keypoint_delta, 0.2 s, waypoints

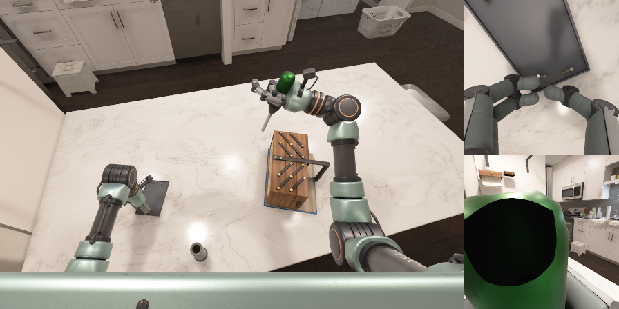R 56 333 446, -95 -15 29, 29 -2 96, 0, tips 0 6 136, 12 -31 59, -12 -31 61. L -345 755 263, -9 99 -5, 79 5 -61, 5, tips 0 12 129, 12 -11 130, -12 -10 131. Base. Head 0 56. Camera 785, 0 83 56, 100 0 0

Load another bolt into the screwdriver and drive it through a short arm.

R500498500500503499500503499t500507497i497542461m503542459 L501500503499500498501500484t500500500i500500501m500500500 B500500500 E500500
